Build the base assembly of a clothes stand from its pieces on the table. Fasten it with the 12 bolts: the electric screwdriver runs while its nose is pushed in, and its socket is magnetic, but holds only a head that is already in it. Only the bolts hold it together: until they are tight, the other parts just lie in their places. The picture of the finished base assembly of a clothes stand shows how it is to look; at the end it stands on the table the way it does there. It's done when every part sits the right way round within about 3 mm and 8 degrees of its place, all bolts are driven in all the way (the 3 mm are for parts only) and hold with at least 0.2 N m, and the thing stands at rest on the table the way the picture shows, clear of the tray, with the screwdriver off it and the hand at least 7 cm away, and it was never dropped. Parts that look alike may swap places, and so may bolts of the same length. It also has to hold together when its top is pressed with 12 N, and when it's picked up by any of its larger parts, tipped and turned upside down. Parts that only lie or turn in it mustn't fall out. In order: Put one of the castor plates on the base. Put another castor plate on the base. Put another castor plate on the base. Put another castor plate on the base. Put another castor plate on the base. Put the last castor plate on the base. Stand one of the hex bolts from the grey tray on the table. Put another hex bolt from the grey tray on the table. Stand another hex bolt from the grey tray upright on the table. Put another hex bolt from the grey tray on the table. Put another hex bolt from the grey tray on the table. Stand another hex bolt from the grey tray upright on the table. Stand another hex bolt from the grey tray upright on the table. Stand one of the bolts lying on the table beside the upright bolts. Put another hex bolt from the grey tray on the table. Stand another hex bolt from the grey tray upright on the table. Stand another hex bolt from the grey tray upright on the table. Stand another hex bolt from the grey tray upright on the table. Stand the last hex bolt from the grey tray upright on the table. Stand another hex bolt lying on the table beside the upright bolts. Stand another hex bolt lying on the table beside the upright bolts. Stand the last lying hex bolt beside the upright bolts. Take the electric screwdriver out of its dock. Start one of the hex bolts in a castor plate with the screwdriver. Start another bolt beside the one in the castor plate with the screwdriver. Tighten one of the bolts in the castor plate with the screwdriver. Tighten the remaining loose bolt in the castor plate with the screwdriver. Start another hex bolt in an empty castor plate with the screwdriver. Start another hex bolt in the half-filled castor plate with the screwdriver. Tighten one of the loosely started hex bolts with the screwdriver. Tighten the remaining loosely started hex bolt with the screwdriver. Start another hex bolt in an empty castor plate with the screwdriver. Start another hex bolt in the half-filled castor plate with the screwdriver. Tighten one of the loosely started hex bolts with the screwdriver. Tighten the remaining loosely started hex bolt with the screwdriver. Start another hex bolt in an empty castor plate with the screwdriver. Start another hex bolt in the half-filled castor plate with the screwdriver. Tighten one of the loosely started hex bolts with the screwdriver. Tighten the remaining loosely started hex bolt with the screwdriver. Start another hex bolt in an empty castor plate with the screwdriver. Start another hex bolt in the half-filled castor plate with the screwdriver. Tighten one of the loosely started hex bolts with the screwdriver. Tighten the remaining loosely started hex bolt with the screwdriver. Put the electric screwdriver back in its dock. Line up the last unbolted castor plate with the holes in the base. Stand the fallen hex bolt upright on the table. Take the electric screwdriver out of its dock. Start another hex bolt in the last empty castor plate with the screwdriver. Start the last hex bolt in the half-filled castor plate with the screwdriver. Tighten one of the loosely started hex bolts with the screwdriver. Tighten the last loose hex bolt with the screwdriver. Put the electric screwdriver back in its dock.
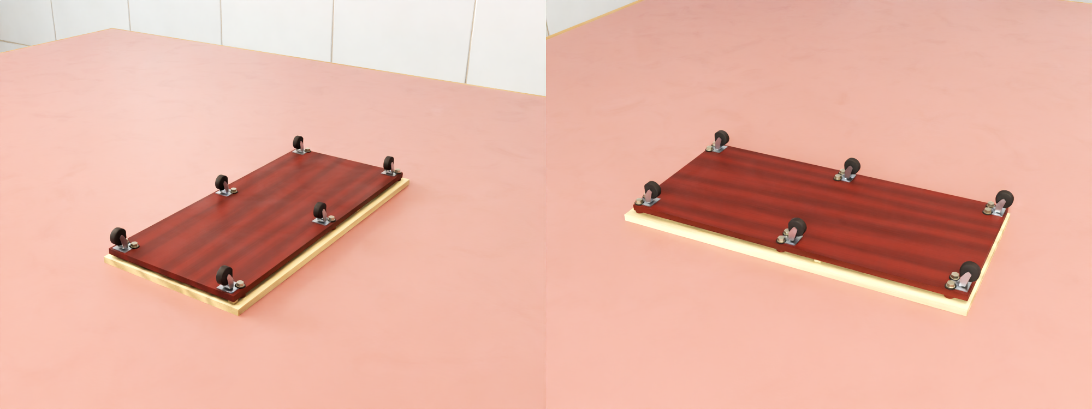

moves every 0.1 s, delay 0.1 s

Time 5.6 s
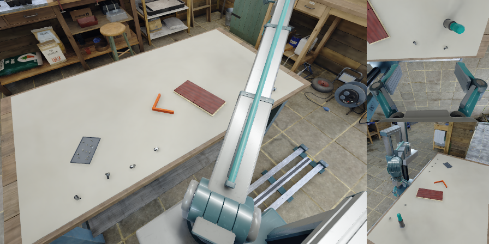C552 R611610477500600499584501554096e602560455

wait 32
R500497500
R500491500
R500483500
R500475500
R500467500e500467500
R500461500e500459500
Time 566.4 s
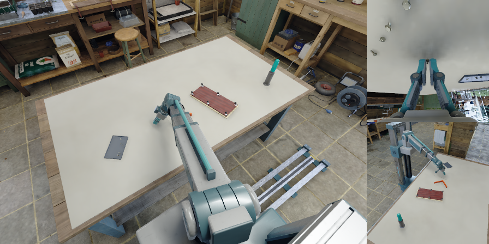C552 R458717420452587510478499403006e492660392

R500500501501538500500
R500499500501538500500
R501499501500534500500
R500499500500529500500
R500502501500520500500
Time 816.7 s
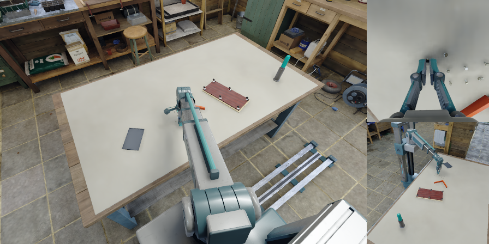C552 R495718417492599489464507593006e503655399

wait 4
R500502500
hold
R500503500
hold
R500502500
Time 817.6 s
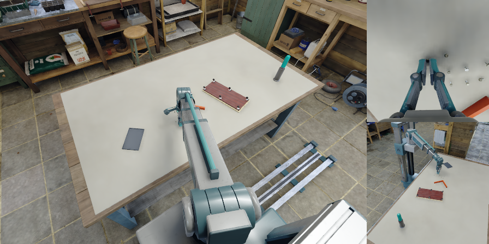C552 R495718417492599489464507593006e503655399

R500502500
R499502500
R499502500
R500502500
R500500500
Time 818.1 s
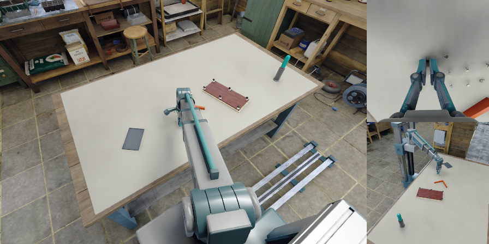C552 R495719417492599490464507593006e503656399

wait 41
R500499500
hold
R500499500500500500514
R500500500500500500509
R500500500
hold
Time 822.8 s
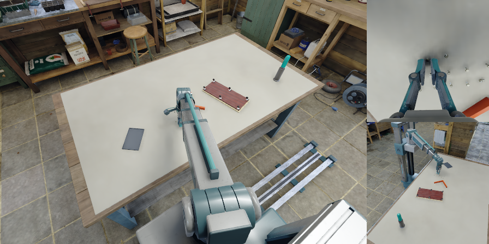C552 R495719417492599489464507593018e503656399

hold
R500498500
R500497500
R500494500
R500491500
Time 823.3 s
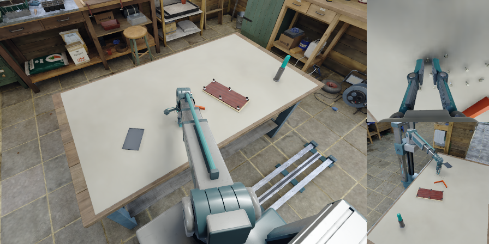C552 R495718417492599489464507593015e503655399

R499488502501502499500
R499486505501505498500
R499488510502511496500
R499492515503518493500
R499495520504526491500
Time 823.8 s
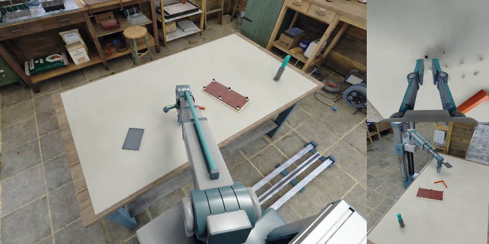C552 R494714419494599491468507594015e502652399

R499496524504532489505
R500496527503537489500
R500497528502541490500
R500498527500543491500
R500498526499545491500
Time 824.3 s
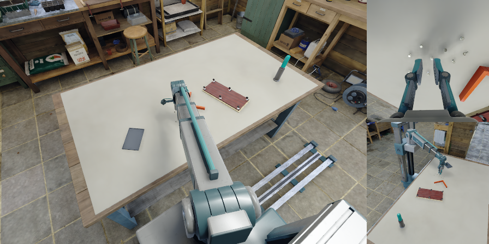C552 R494712428505600496510504599020e496650406

R500499526497544489497
R499499525494544487500
R499500524491541486500
R499500522488538486507
R500501520486533486514
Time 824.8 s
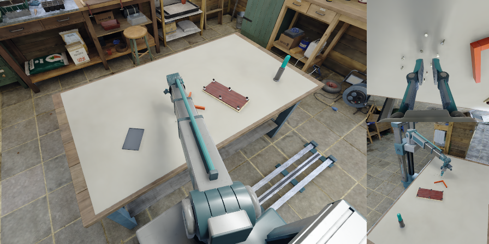C552 R494712438515598485565502576017e491651422

R499501518485528488500
R499502516485523490500
R499504514487518492487
R500508509490513494500
R500512505493508496500
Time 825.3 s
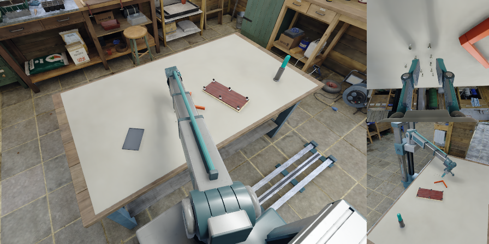C552 R494712445520590460589501546032e487656443

R500510502
R500506501498502499500
R500503500
hold
hold
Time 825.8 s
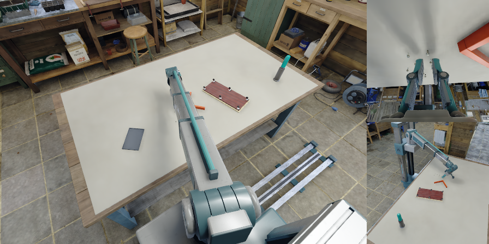C552 R494715446520586453592500539017e487661449

hold
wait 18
R500500500500500500493
R500501500
R500503501
R501504501
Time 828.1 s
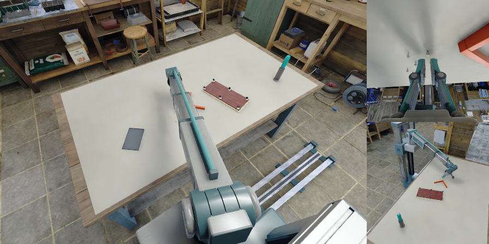C552 R494715446520586453592500539010e487661449

R501505501
R501505500
R500506500500501500500
R500505500
R500504500
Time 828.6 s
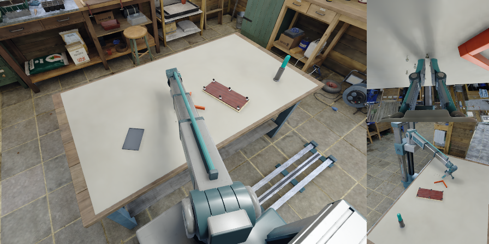C552 R494718446520586453592500539010e487663449

hold
R500502500
hold
hold
R500501500
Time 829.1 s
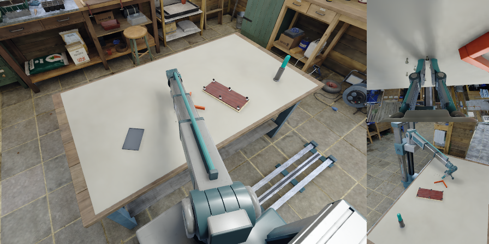C552 R494719446520586453592500538010e488664449

hold
R499502500
hold
R499502499
R500500500
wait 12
R500500500500500500490
hold
hold
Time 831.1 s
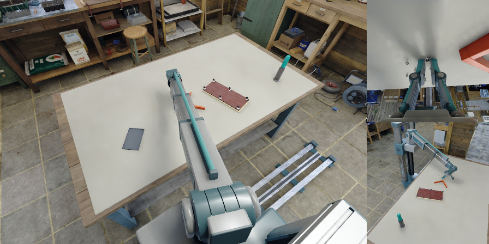C552 R494719446520586453592500538010e487664449

hold
hold
hold
R500499499
R500496499
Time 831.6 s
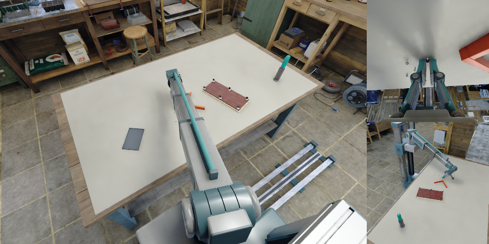C552 R494719446520586453592500538006e487664449

R499494500500501500500
R498493502500507500500
R496494504500514500500
R495496507500522500500
R494498508500528500500
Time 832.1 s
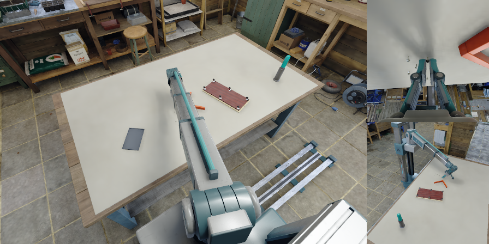C552 R493717447517586452594500533006e488662450

R494500509500533500500
R493500510500536500500
R493500511500539500500
R492500511500541501500
R492500512500543501500
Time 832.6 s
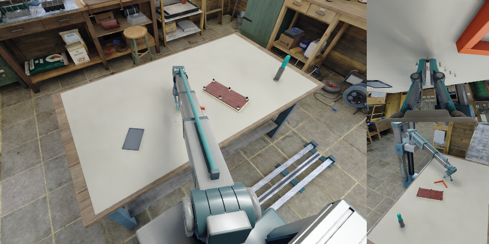C552 R491717450496586450600499491006e497662454

R492500512500543501500
R492500512500542500500
R492500511500540500500
R492499510500537500500
R493499509500534500500
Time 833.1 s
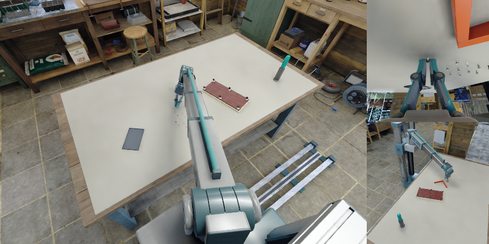C552 R488717455470586460579499438006e507662453

R494499509500530500500
R495501507500525500500
R497504505500516500500
R498507502
R499507501
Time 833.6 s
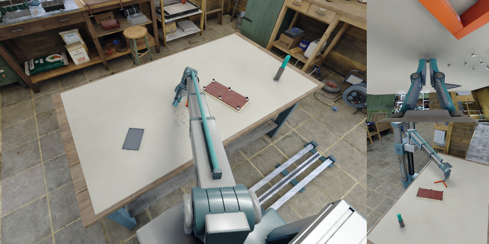C552 R485717458457587474549499413006e511662448

R499506501
hold
R500502500
hold
hold
hold
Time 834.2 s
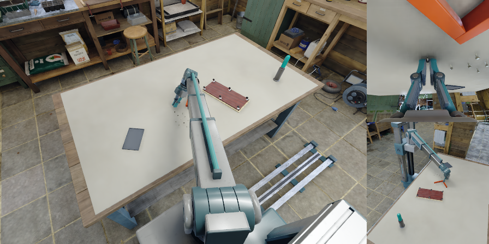C552 R485719458456587476547499412006e511664448

R500501500500500500500
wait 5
R500501500500500500514
R500501500500500500507
hold
hold
R500500499500499500500
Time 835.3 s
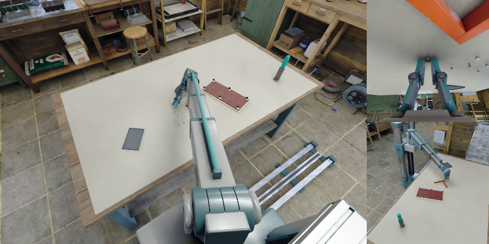C552 R485719458456587476547499412013e512664448

R500496499500496500500
R500493499500491499500
R499492499501484499500
R499494498501476498500
R500496498502468498500
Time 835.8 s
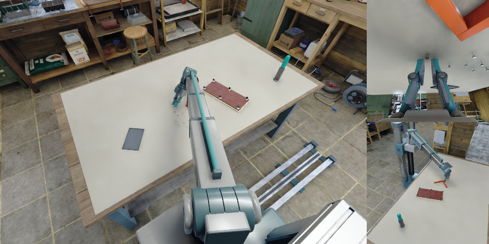C552 R485717458460587472556499417013e510662449

R500497498502462497504
R500498498503457497500
R499498498504454497500
R499498499504453498500
R499498499504453499500
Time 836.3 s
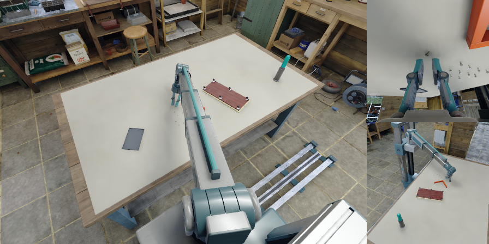C552 R485716457482589459591499458017e500660455

R499497499504453499500
R499498499503453500500
R499498499501452500500
R499499499499452499500
R499499499498452498500
